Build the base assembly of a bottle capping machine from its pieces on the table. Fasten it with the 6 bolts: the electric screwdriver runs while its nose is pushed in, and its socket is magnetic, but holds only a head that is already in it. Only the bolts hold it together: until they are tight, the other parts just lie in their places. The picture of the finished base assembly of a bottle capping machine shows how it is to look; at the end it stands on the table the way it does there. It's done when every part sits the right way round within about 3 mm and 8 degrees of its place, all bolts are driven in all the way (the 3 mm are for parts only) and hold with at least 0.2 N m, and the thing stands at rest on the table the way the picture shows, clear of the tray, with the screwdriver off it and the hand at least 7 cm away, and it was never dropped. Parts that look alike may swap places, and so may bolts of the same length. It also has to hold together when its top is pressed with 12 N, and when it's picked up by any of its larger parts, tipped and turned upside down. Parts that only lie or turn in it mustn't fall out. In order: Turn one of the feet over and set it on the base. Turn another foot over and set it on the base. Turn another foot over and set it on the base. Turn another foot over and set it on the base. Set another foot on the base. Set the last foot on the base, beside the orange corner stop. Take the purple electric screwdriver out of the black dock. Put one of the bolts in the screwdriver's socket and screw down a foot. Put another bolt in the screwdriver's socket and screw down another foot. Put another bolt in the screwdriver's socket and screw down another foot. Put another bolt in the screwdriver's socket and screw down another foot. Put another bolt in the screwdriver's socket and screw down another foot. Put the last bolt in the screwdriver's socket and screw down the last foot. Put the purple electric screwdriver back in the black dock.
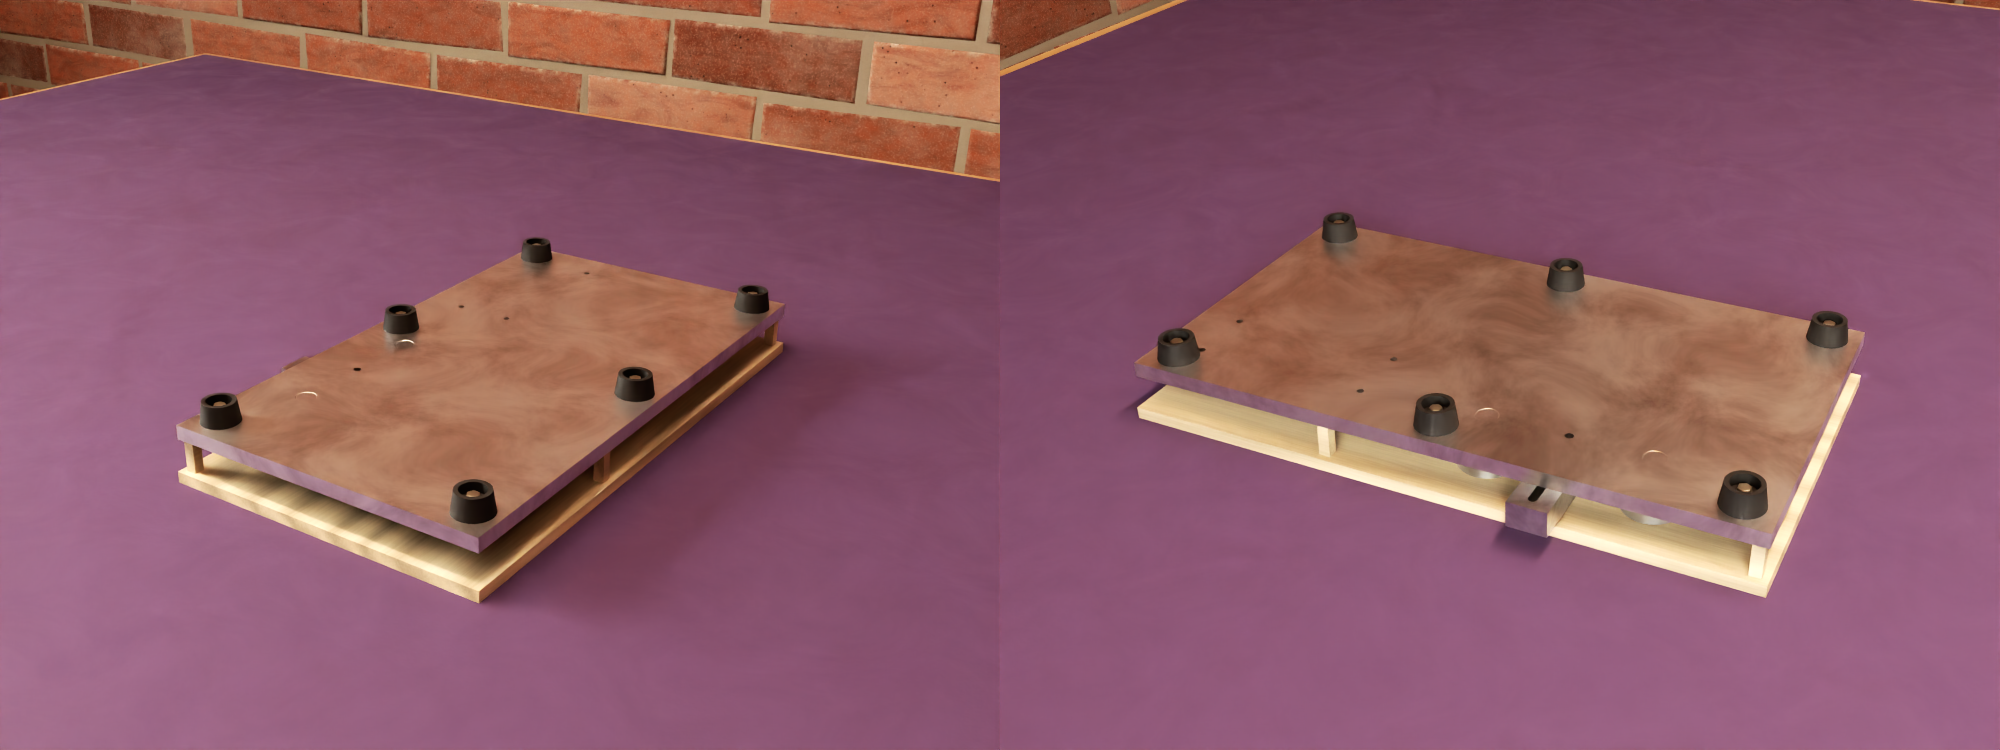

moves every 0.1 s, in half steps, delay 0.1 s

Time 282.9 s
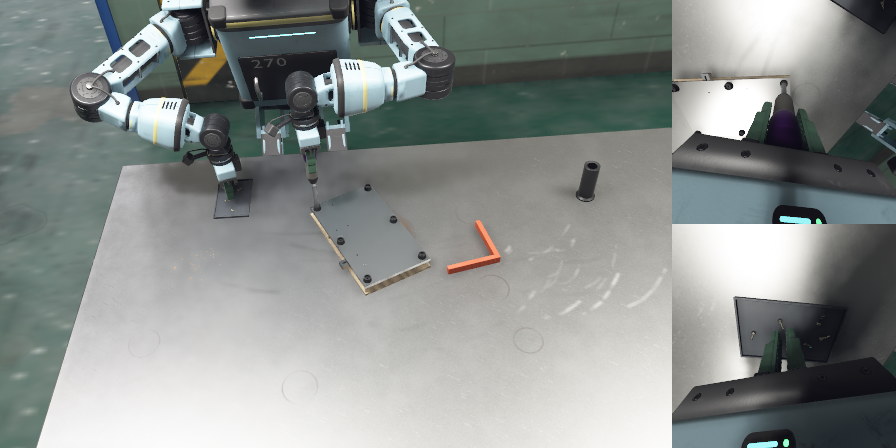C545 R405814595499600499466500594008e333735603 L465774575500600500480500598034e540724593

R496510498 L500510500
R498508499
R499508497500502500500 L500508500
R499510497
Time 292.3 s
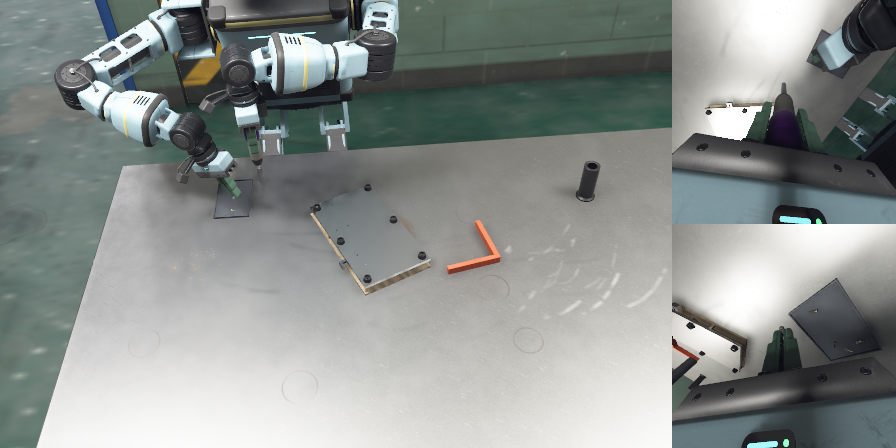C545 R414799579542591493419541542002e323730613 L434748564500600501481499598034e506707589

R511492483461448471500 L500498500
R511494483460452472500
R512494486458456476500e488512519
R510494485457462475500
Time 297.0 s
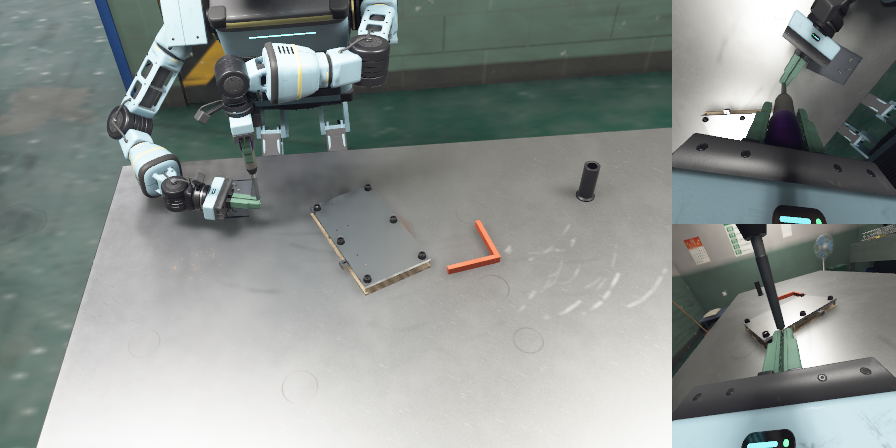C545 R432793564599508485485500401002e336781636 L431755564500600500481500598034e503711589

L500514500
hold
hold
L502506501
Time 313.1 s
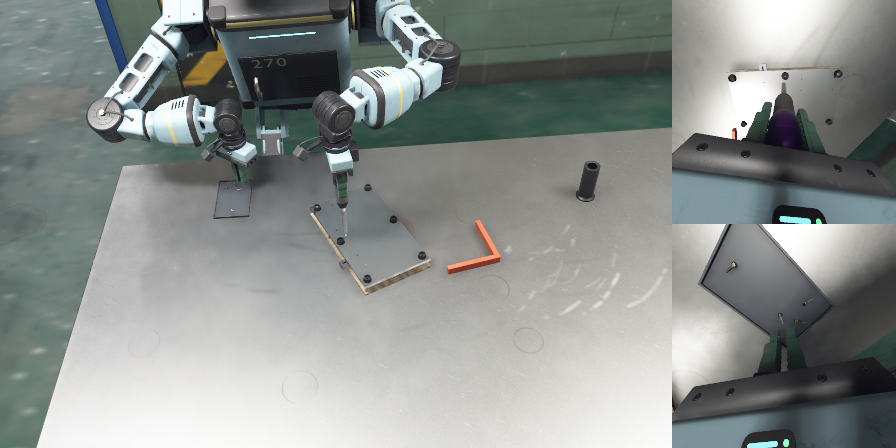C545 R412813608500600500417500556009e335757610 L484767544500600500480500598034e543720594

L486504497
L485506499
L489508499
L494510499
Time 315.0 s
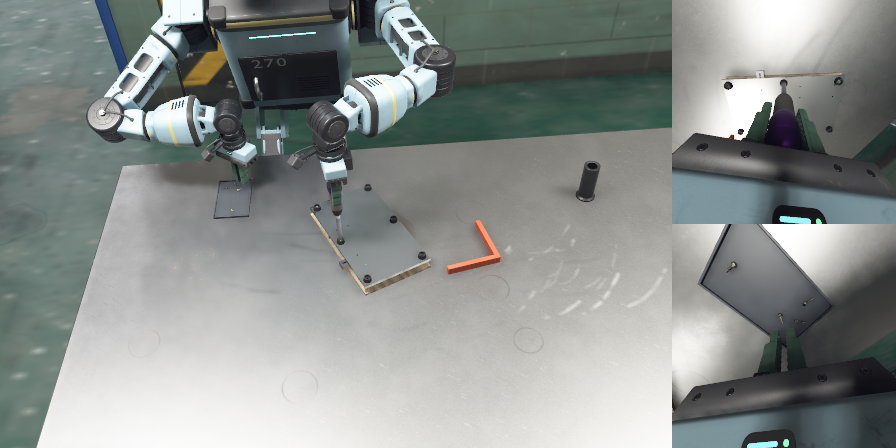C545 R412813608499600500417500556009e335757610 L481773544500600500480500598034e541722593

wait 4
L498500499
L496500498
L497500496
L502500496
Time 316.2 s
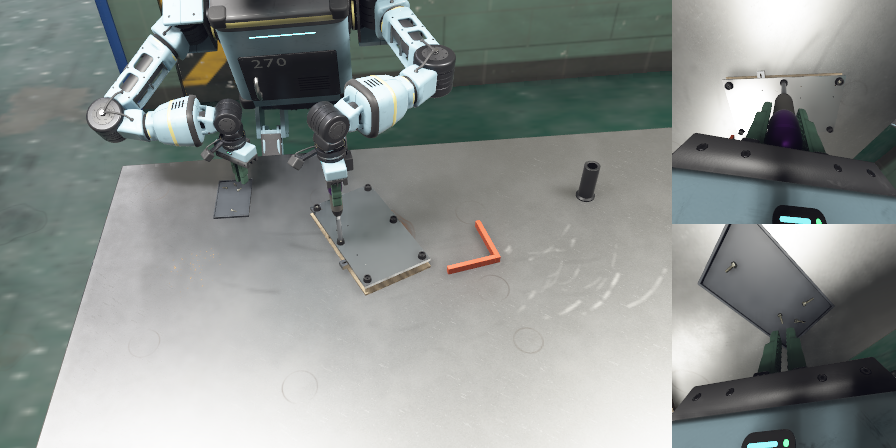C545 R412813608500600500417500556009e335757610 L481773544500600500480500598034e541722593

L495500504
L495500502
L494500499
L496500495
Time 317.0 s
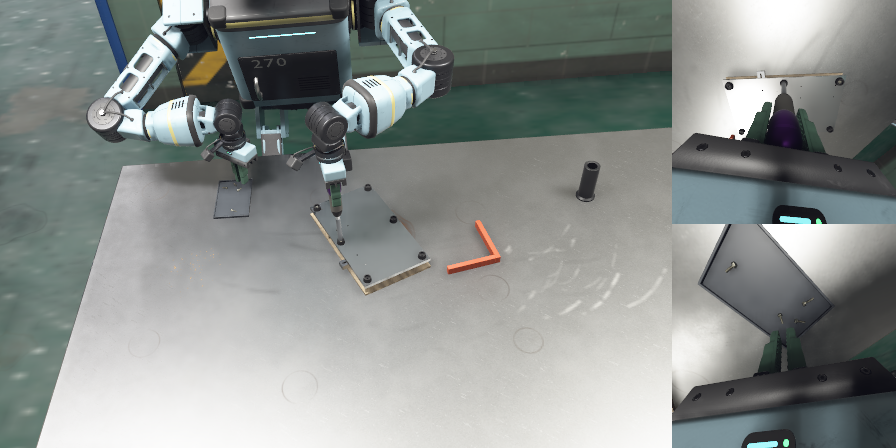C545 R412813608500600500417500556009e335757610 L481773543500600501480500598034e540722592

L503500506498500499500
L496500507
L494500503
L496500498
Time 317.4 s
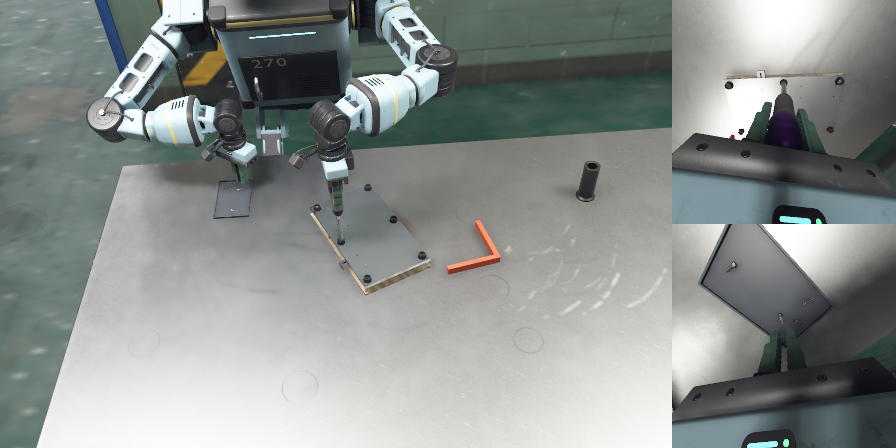C545 R412813608500600500417500556009e335757610 L481773544500600499480501598034e542723593

L499500497
L501500498
hold
hold
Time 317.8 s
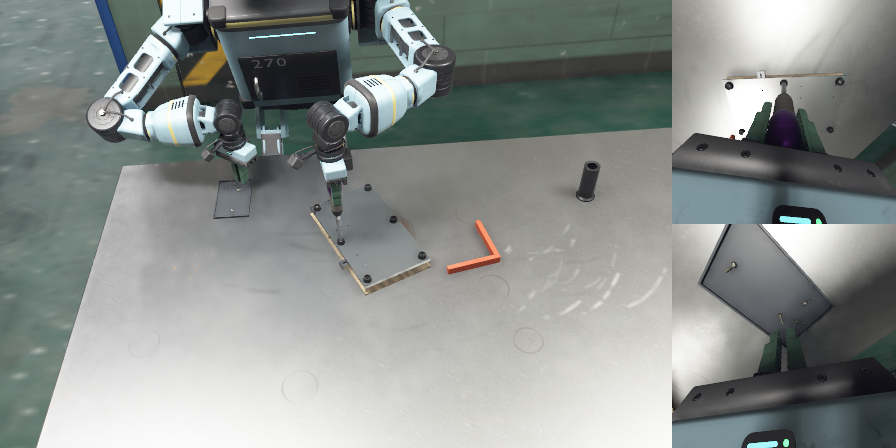C545 R412813608500600500417500556009e335757610 L481773544500600499480501598034e541722593

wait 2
L500506500
L500510500
L500512500
L500512500
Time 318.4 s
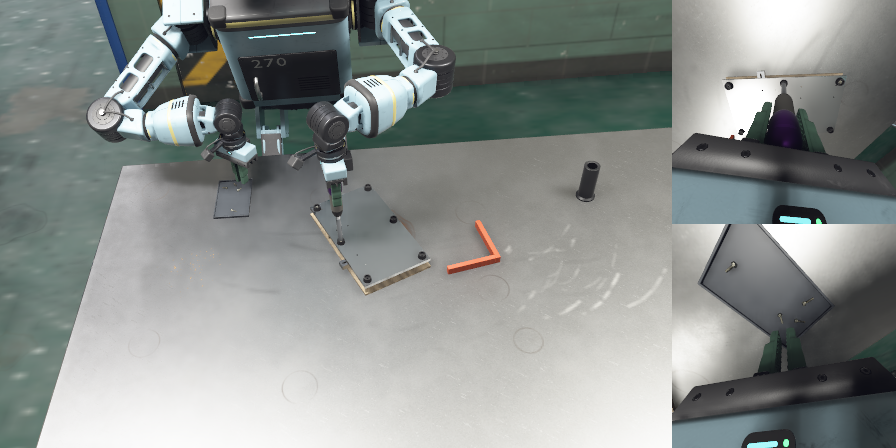C545 R412813608500600500417500556009e335757610 L481773544500600500480500598034e541723593

hold
hold
hold
hold
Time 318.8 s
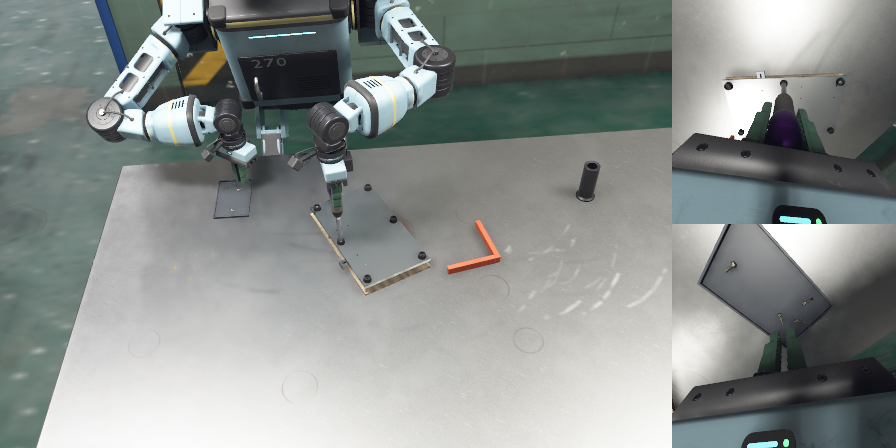C545 R412813608500600500417500556009e335757610 L481774544500600500480500598034e541723593

hold
hold
L500510500
hold
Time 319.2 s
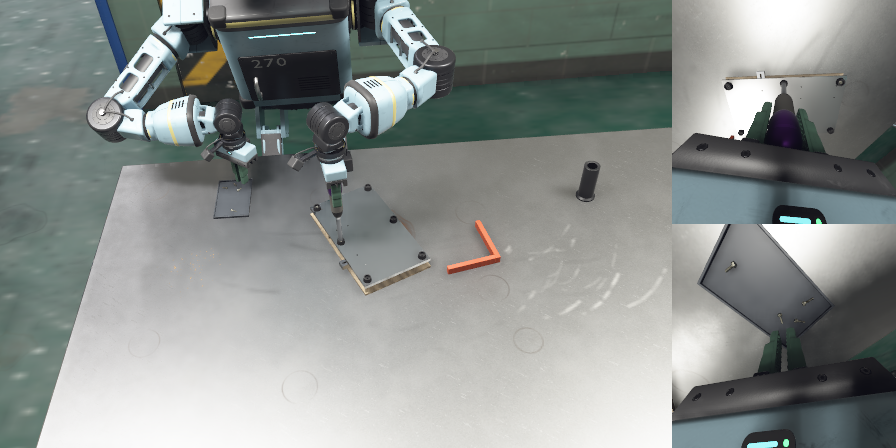C545 R412813608500600500417500556009e335757610 L481774544500600500480500598034e541723593

R499502497e499492497
R497506496
R494508495
R494508495
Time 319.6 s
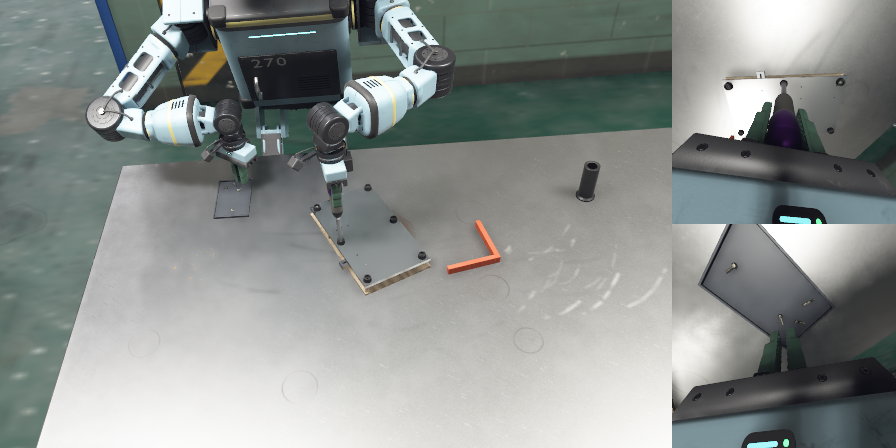C545 R412813608500600500417500556009e335756610 L481774544500600500480500598034e541723593

R497508494
R497508494
R497508494
R498508495
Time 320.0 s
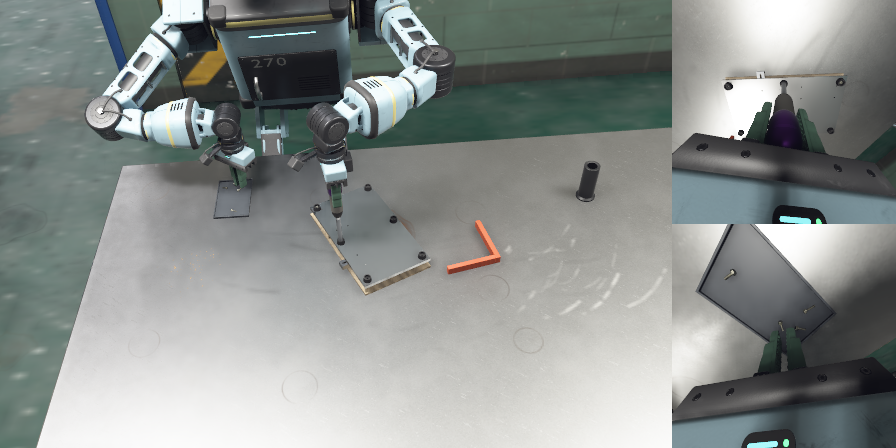C545 R411815607499600500417500556009e334756611 L481774544500600500480501598034e541723593

R499508497
R500510500 L502510501
R500510500
R501510498
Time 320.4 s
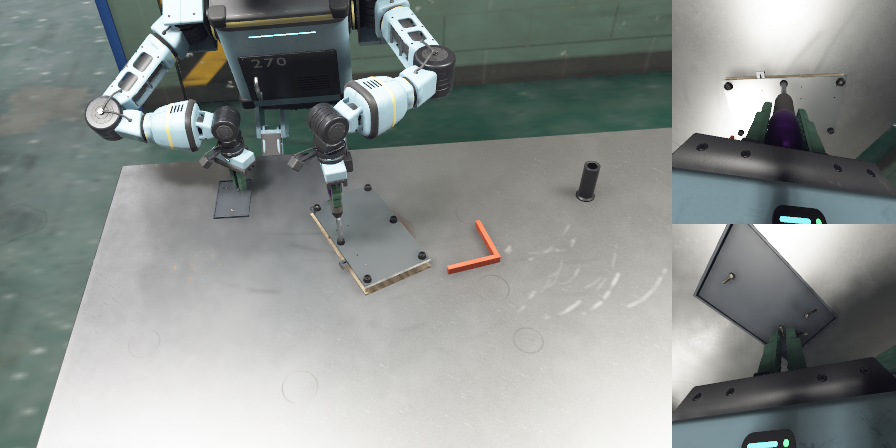C545 R411817606499600500417500556009e334757612 L481774544500600500480501598034e541723593

R501508498 L500508500
R500500500
hold
hold
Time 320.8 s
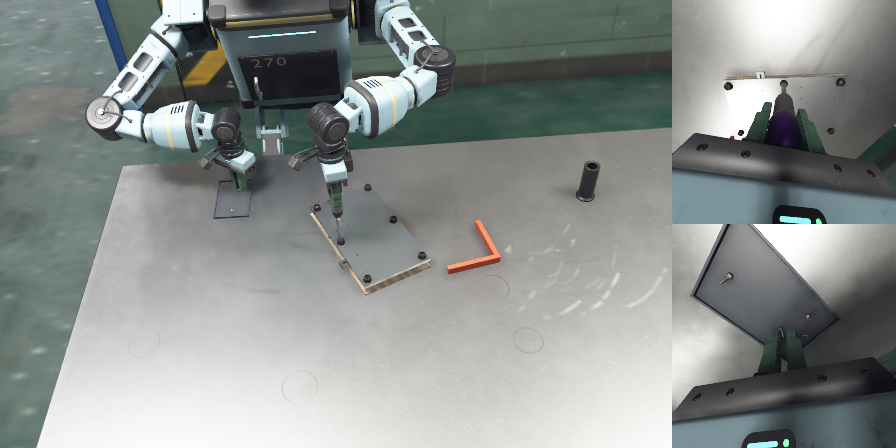C545 R411818606500600500417500555009e334757612 L481774544500600499480501598034e541723593

R501500498
hold
hold
R501500498500500500497 L500510500
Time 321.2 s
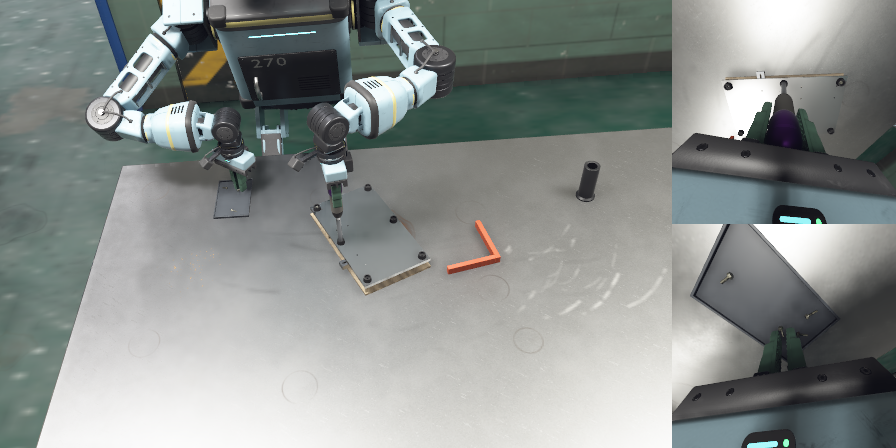C545 R411818606499600500417500556009e334757612 L481774544500600499480501598034e541723593

hold
R498500499500500500497
hold
hold
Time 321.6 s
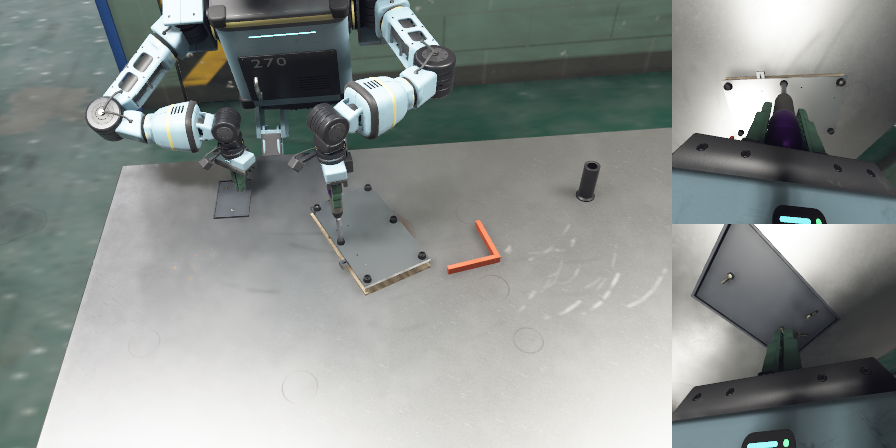C545 R411818606499600500417500556002e334757612 L481775544500600499480501598034e541723593

L500510500
R500500500500500500508
hold
hold
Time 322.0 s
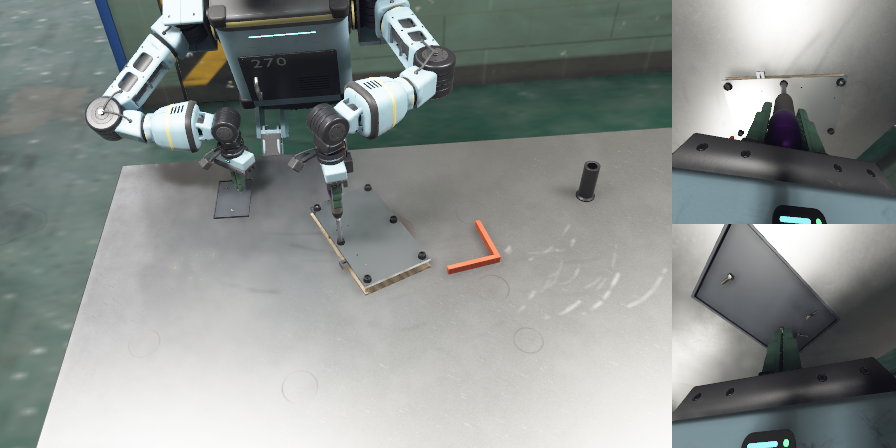C545 R411818606500600500417500556001e334757612 L481775544500600499480501598034e541723593

L500510500
hold
hold
hold
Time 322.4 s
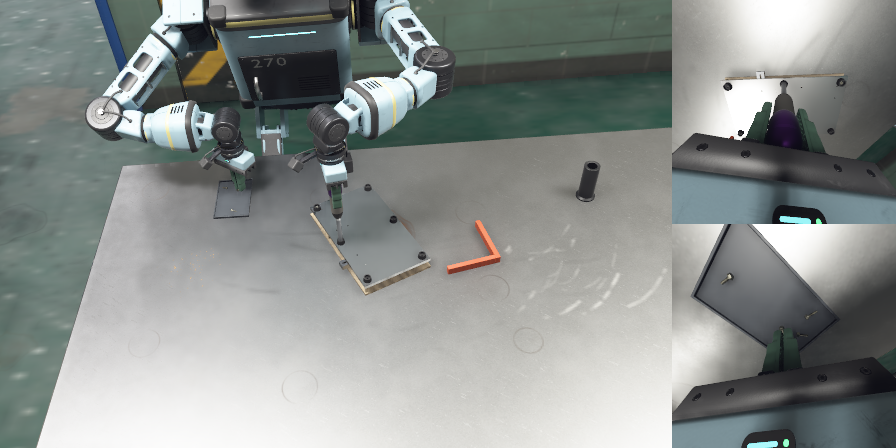C545 R411818606500600500417500556002e334757612 L481775544500600499480501598034e541723593

L500510500
hold
hold
hold
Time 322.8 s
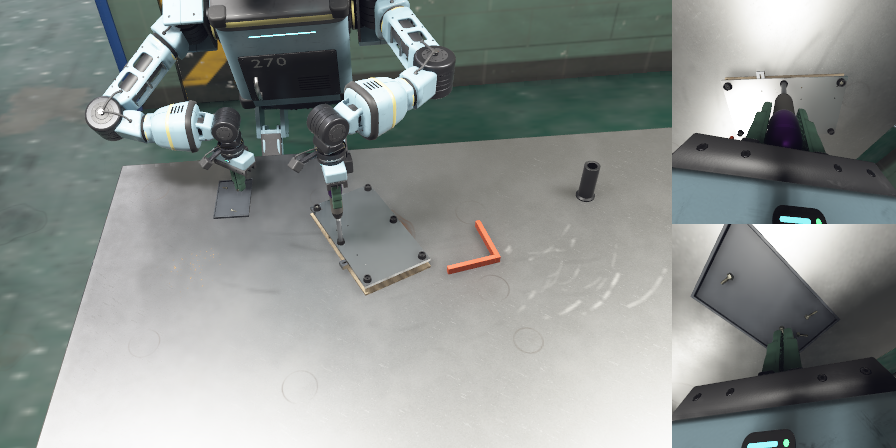C545 R411818606500600500417500556002e334757612 L481775544500600500479500598034e541723593

L500510500
hold
hold
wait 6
Le502516501
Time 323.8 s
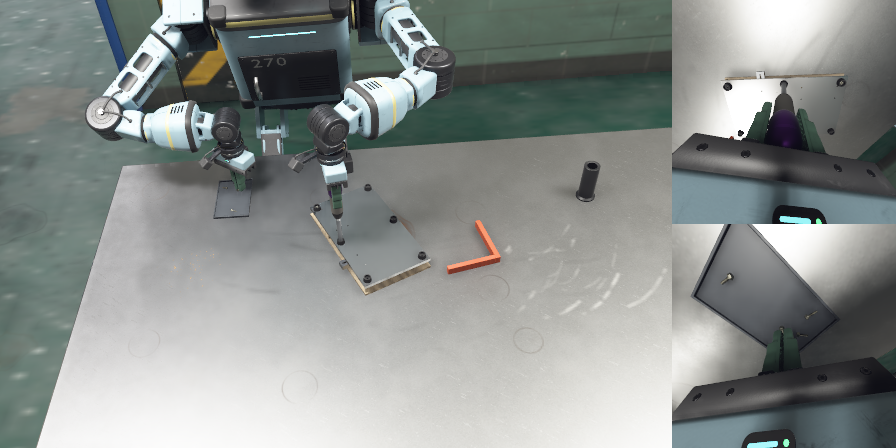C545 R411818606500600500417500556002e334757612 L481775544500600500480500598034e541723593

hold
R501500498
L500510500
hold
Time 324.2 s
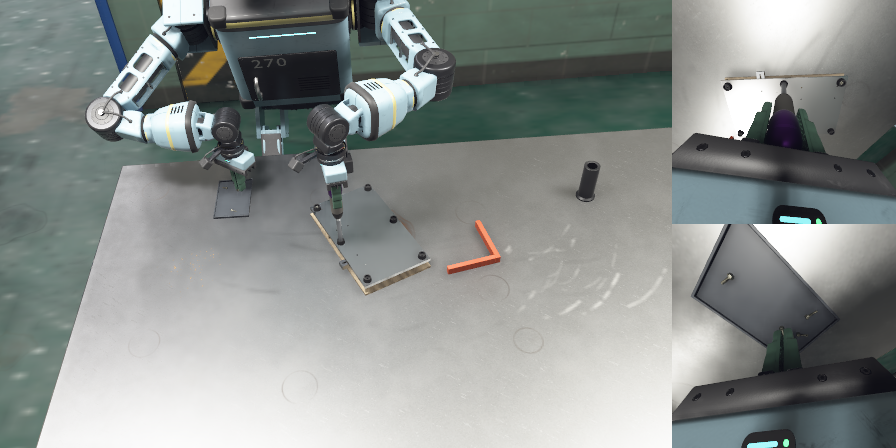C545 R411818606500600500417500556002e334757612 L481775544500600500480500598034e541725593

hold
hold
hold
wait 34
R500494500 L500506500
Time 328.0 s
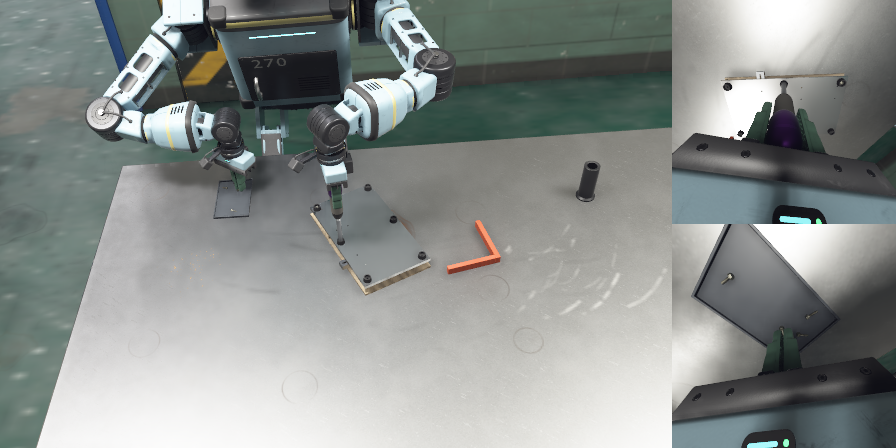C545 R411818606500600500417500556002e334757612 L481775544500600500480500598034e541725593

R500484500 L500502500
R502472496499496497500 L500492500
R503464495500492496500 L500480500
R507462488498482487500 L495464502
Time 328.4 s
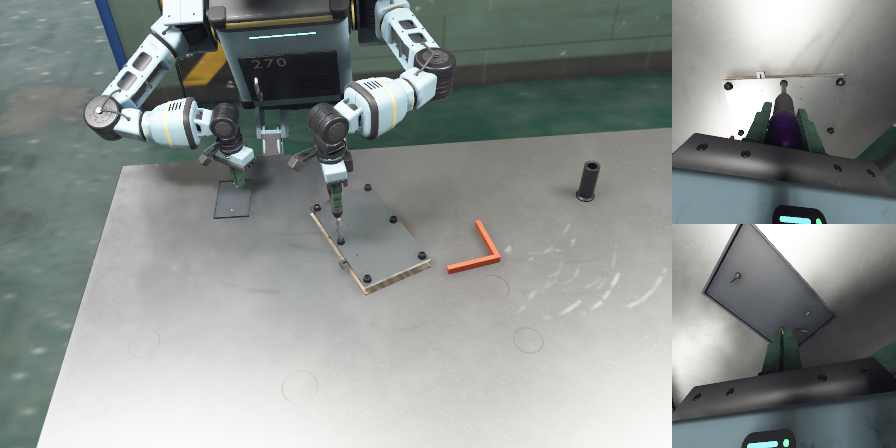C545 R411813605501600500416501554002e334756611 L481774544500600500480500598034e541724593

R512462481493470478500 L487450507
R516466474489458469500 L468452515
R519468469484450462500e455466535 L446458521
R518472466479448462500 L431464527
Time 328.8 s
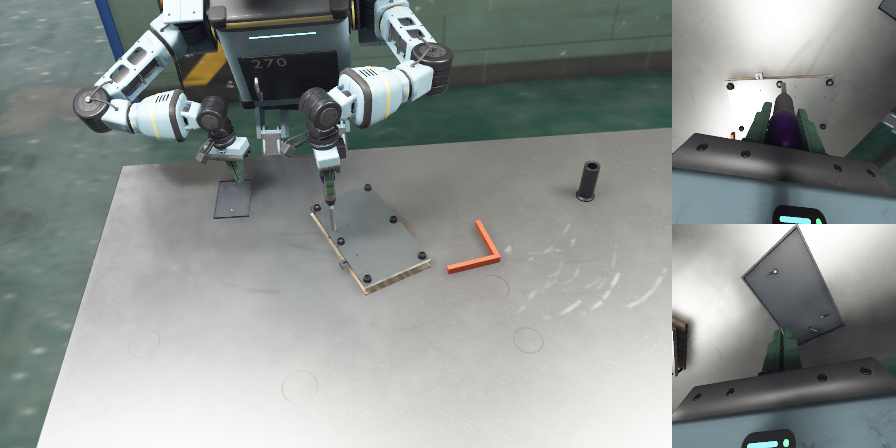C545 R414805601520598496407520530002e328751614 L476764546500600500480500598034e538720592

R518474466475448462500 L423468534
R518478466472448463500 L420468537
R515482463468452463500 L419464534
R514488460465456464500 L419466534
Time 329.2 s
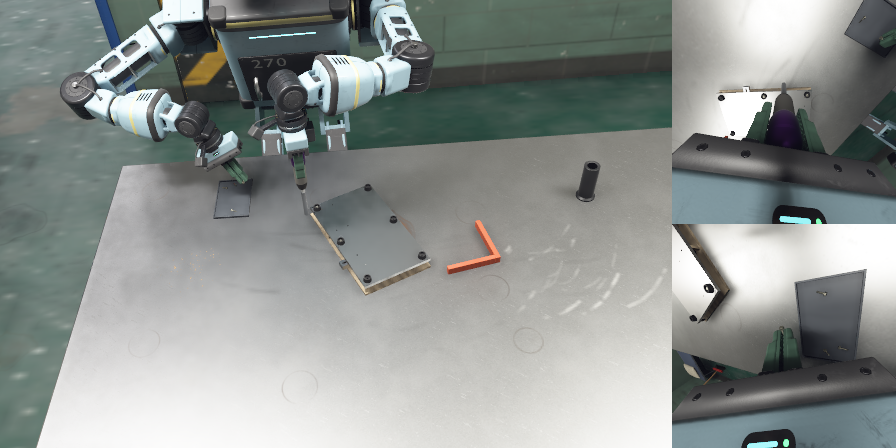C545 R418799593549587492413547486002e319745622 L459757553500600500480500598034e528716589

R512490461462458464500 L422470536
R511490463460462468500 L429472533
R509492466463468472500 L436476527
R508494468462472473500 L446480521
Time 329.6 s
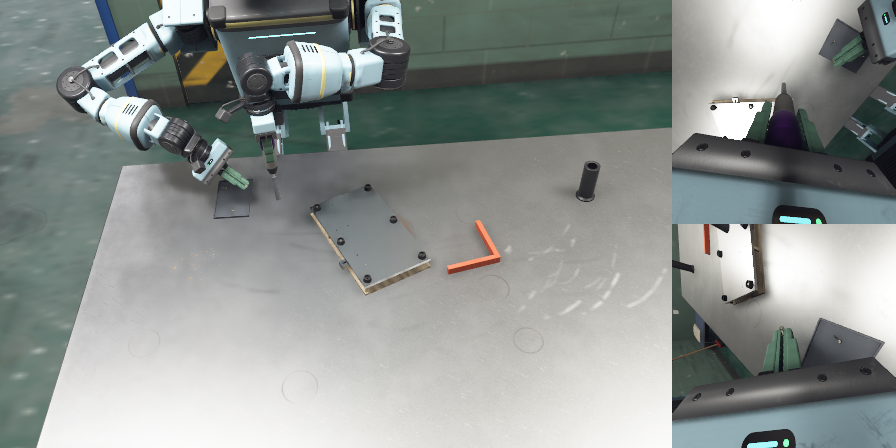C545 R420797585572568488437557447002e315745628 L442751561500600500480500598034e514712588

R508494468459474474500 L460484515
R508494468459476474500e508544520 L473490513
R508492468457478475500e515568528 L483494507
R504490466453480473500e524582535 L492496503
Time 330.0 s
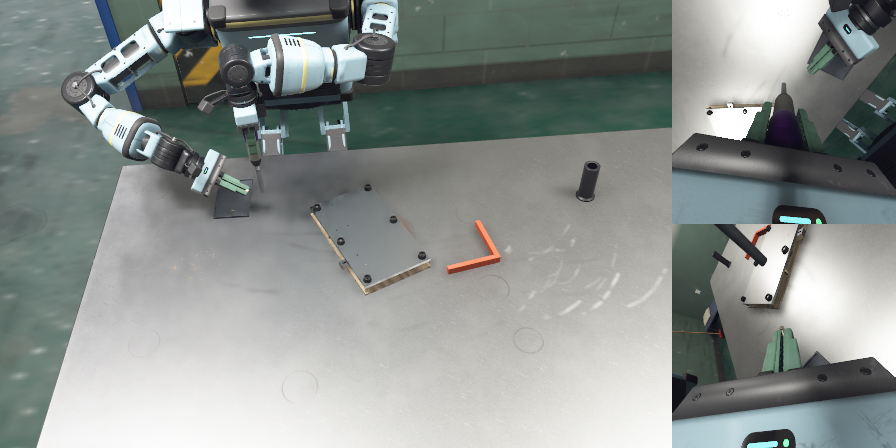C545 R422796578585551486458549424002e316750632 L434748564500600500480500598034e506710589

R503490463450482471500e536590535
R505490460446484469500
R509490462445486471500
R515490467452490475500
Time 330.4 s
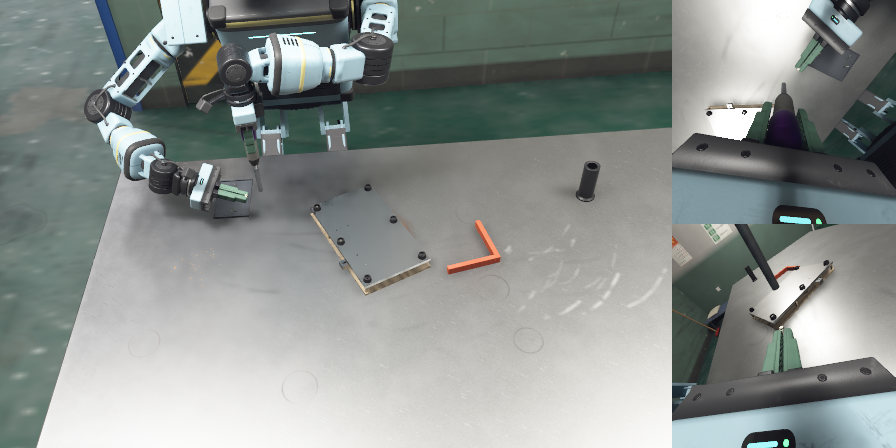C545 R423793569596522485480520404002e323769638 L433748564500600500480500598034e505709589

R524496476466494482500
R531500485481498490500
R534502491
R528502494
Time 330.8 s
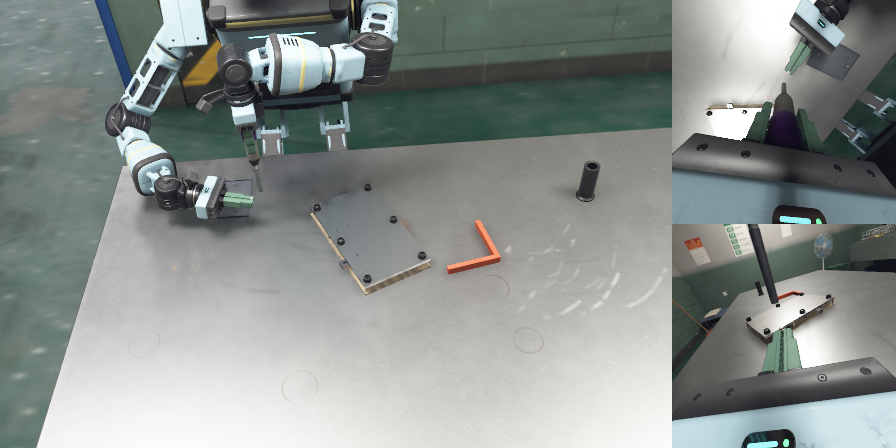C545 R429792564599507485485500401002e334780638 L433748564500600500480500598034e505709589

R517500498
R509500500
hold
R500500500
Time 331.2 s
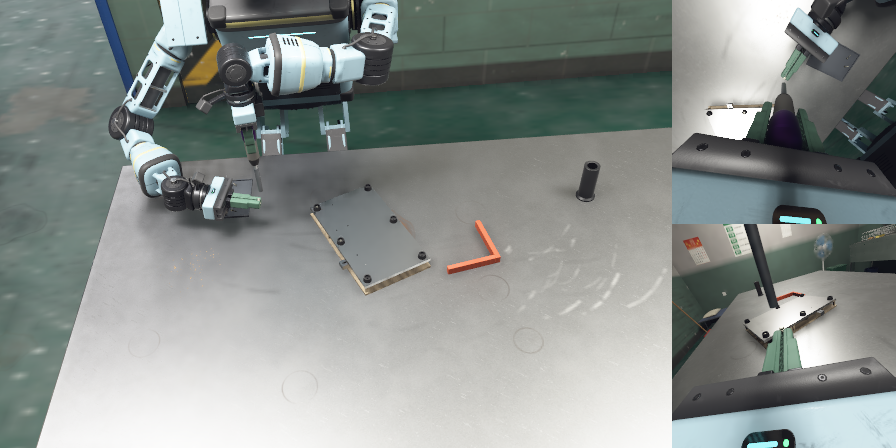C545 R432793564599508485485500401002e336782636 L433748564500600500480500598034e505709589

hold
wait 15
L498502499
L496510500
L491516500
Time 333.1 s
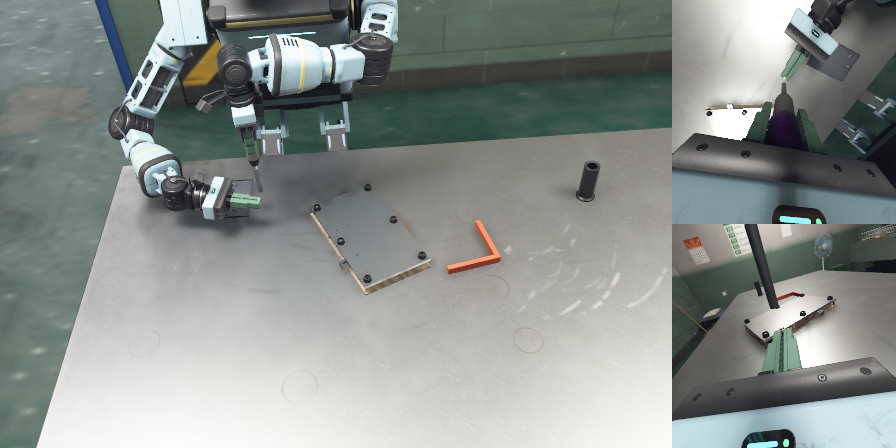C545 R432793564599508485485500401002e336782636 L433748564500600500480500598034e505709589

L489520499
L492518498
L496514498
L500510500
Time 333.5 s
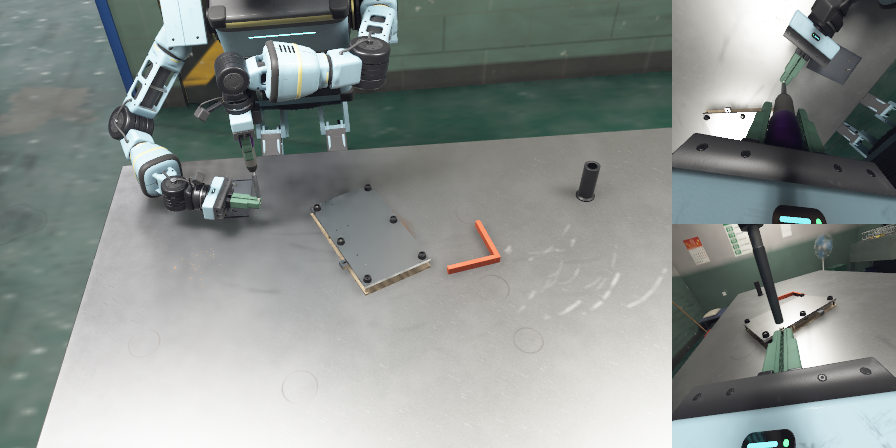C545 R432793564599508485485500401002e336782636 L431753564500600500480500598034e503712589

L502510501
L502510501
R500498500498500499500 L501514498
L501514498
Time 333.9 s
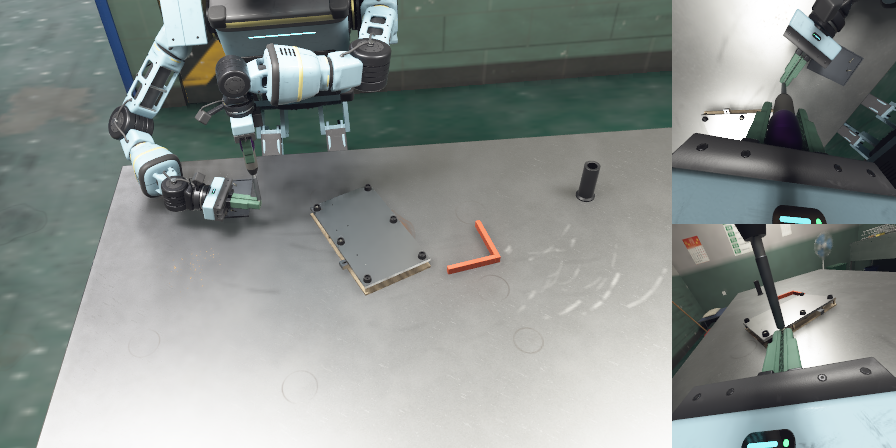C545 R432793564599508485485500401002e336782636 L431755564500600500480500598034e504713589

L501510498
hold
L502508501
hold
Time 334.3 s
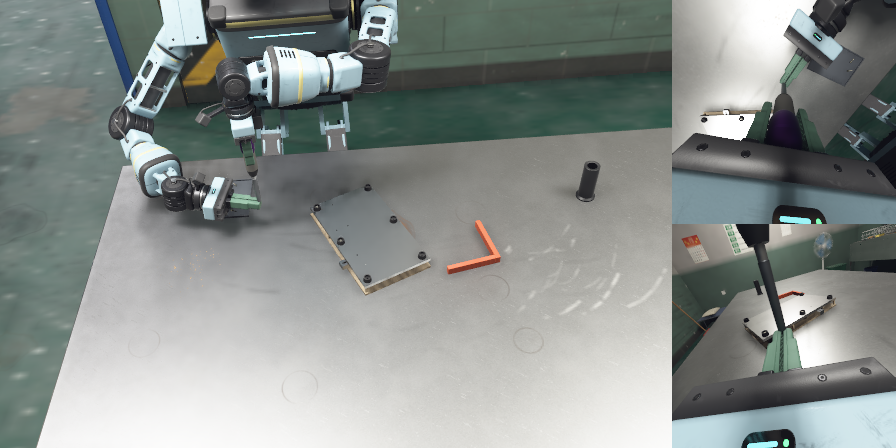C545 R432793564599508485485500401002e336782636 L431756564500600500480500598034e503714588

L501506503
L501504503
L499498502
L500496500
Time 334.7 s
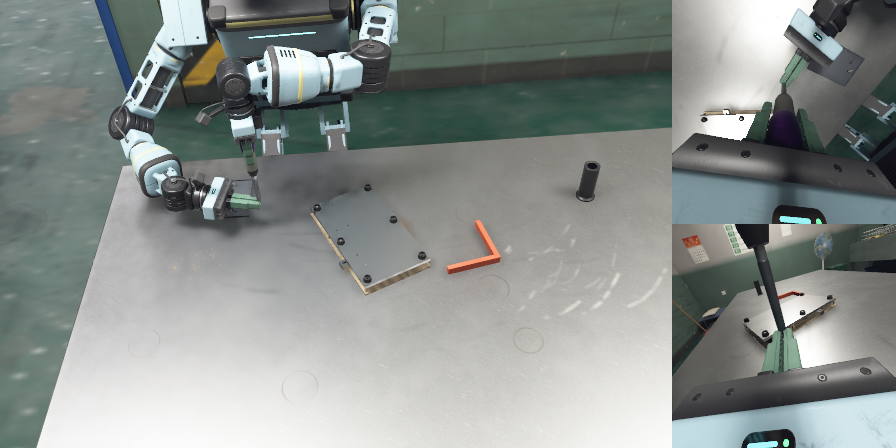C545 R432793564599508485485500401002e336782636 L431756564500600499480500598034e504714588

R500496500
hold
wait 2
R500500500500500500515
R500500500500500500512 L499500502
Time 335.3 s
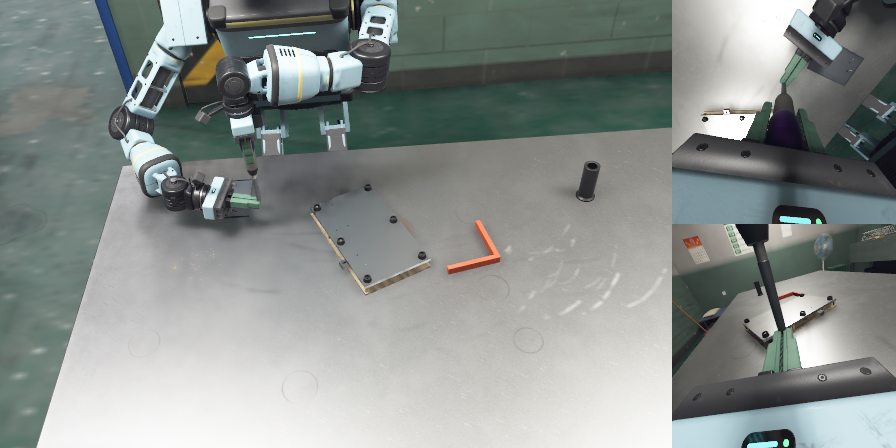C545 R432793564599508485485500401002e336782636 L431755564500600500480500598034e503713588

L500498500
hold
L500496500
hold
R500500500 L500494500
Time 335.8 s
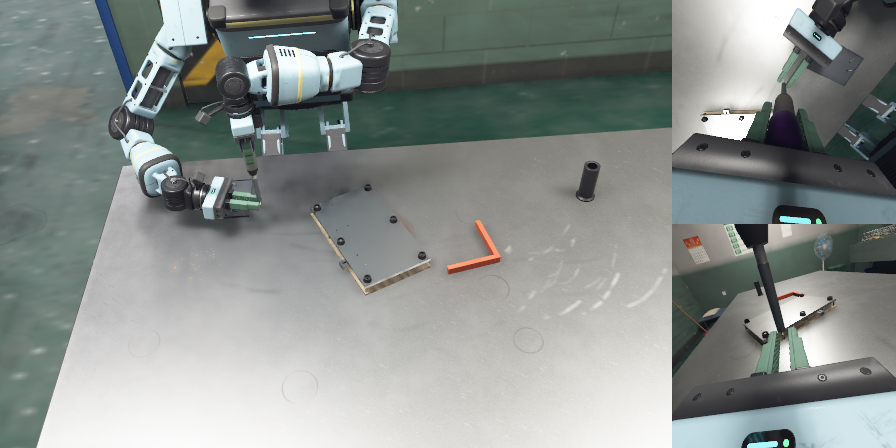C545 R432793564599508485485500401014e336782636 L431755564500600500480500598034e503713588

L500488500
L500478500
L501474498
L501474498
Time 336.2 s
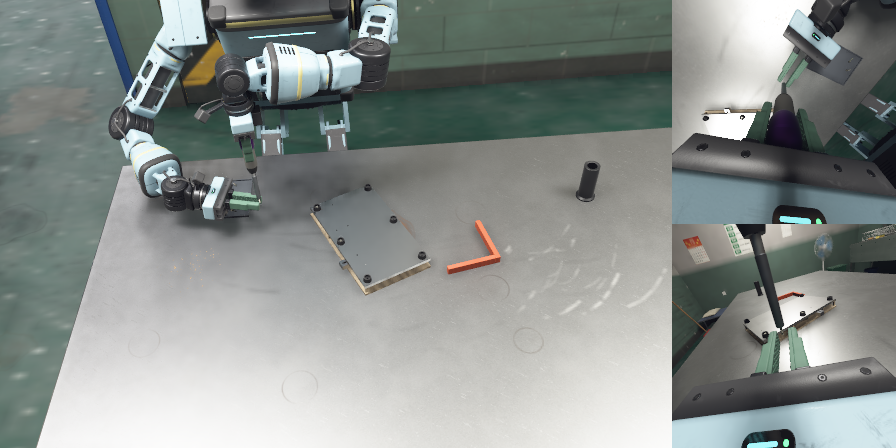C545 R432793564599508485485500401014e336782636 L431754564500600500480500598034e503712589

L500484500
L499494502
hold
hold
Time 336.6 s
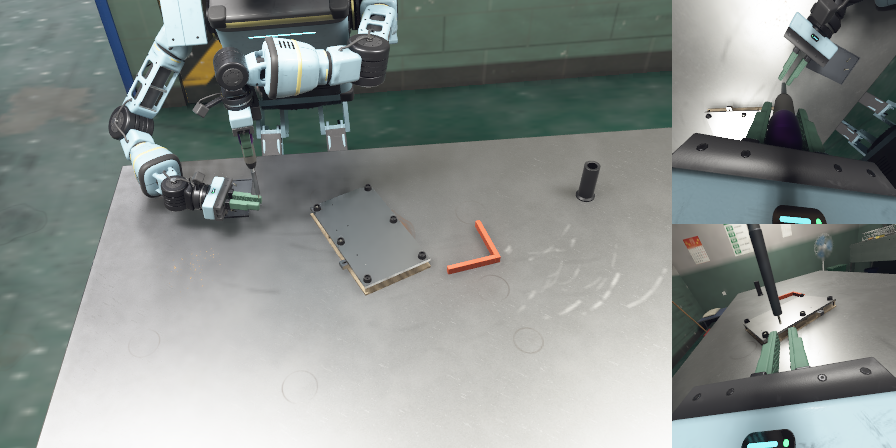C545 R432793564599508485485500401014e336782636 L431750564500600500480500598034e503710589

hold
hold
hold
L500498500
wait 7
R497500501
R487500502
R473498504500500500496
R459498505494498503500 L504498497
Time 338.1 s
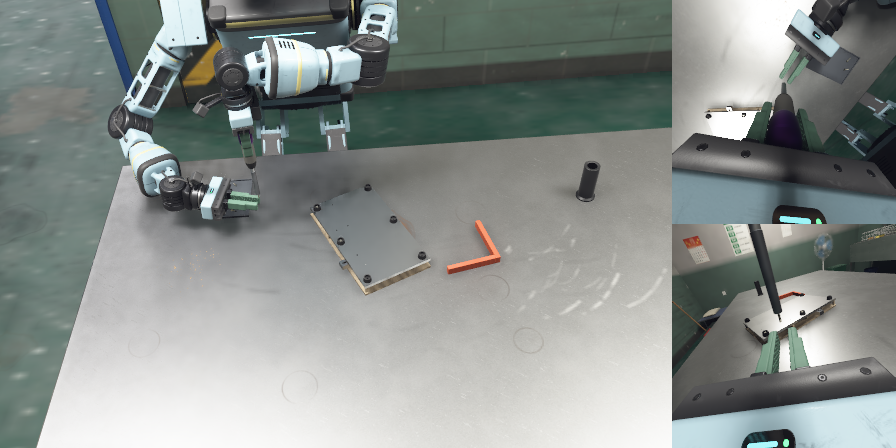C545 R430793564599508485485500401014e336781637 L431750564500600500480500598034e503710589

R454502510485496510500 L511500492
R463506510472494519500 L529504479
R478508511457490530500 L547508466
R491508509449486537500 L563510454
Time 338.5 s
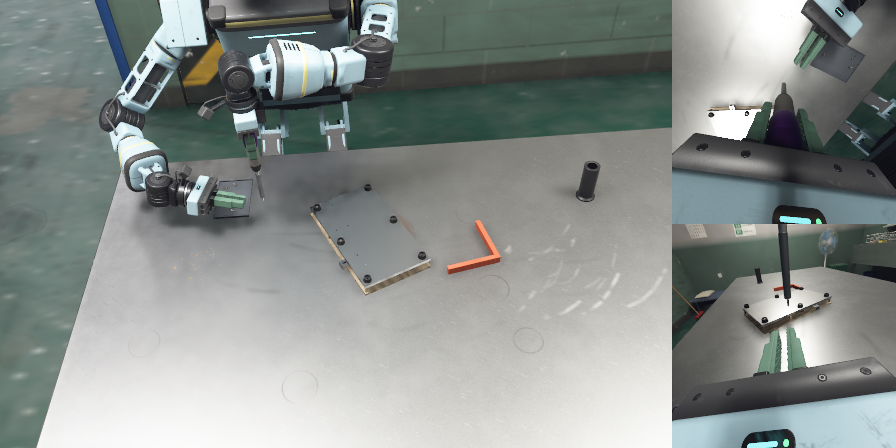C545 R421793566598516487490482402009e330778640 L436750560500600500480500598034e505711589

R496510507446484539500 L574512449
R496512507445480541500 L580512447
R495512509445476541500 L583512444
R496512507447472540500 L581514445
